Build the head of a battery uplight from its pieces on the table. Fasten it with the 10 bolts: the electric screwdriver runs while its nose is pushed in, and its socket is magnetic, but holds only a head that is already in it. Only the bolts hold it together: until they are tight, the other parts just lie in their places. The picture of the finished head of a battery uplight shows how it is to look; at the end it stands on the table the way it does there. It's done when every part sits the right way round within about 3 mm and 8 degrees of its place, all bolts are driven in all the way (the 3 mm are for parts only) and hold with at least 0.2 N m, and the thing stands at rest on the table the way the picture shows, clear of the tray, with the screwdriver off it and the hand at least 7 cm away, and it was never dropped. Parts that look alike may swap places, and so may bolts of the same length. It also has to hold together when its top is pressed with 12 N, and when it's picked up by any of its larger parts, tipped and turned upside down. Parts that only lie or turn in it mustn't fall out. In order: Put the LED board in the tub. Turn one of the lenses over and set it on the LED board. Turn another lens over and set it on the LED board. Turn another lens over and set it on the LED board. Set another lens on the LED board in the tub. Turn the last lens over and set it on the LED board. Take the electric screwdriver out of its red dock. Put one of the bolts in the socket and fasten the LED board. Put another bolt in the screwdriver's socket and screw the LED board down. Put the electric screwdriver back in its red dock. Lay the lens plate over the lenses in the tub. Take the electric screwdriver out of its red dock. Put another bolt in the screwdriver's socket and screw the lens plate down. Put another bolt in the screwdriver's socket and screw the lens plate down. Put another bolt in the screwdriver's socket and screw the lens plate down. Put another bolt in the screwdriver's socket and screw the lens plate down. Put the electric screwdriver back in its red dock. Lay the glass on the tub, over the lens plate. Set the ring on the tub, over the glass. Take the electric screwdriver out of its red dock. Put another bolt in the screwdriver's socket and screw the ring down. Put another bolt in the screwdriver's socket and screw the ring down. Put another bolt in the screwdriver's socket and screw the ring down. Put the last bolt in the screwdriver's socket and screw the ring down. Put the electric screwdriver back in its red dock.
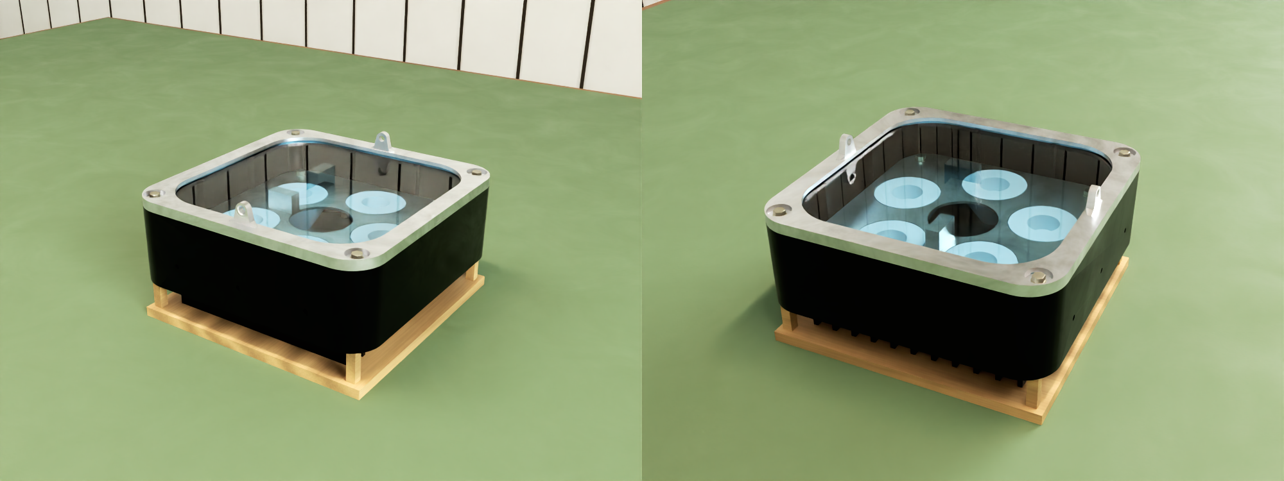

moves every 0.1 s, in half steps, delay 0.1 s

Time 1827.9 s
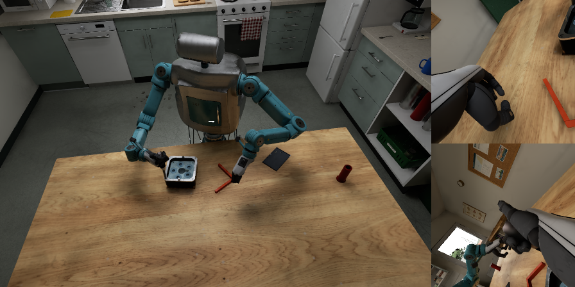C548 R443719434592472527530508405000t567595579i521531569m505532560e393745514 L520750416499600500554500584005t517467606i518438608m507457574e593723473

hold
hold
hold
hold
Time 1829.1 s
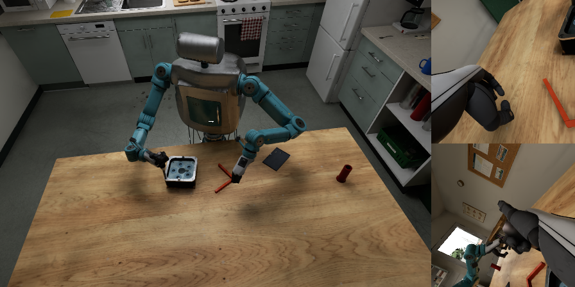C548 R443719433592472527530509405000t567595579i521531569m505532560e393745514 L520750416500600500554500584005t517467606i518438608m507457574e593723473

hold
R500508498
hold
hold
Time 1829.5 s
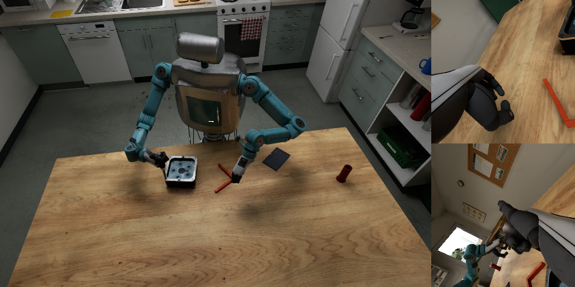C548 R443719433592472527530508405000t567595579i521531569m505532560e393745514 L520750416500600500554500584005t517467606i518438608m507457574e593723473

hold
hold
hold
hold
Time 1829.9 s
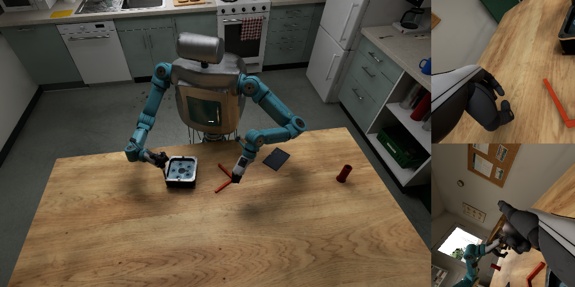C548 R443719433592472527530509405000t567595579i521531569m505532560e393745514 L520750416500600500554500584005t517467606i518438608m507457574e593723473

R500508498
hold
R498508500
R498508500
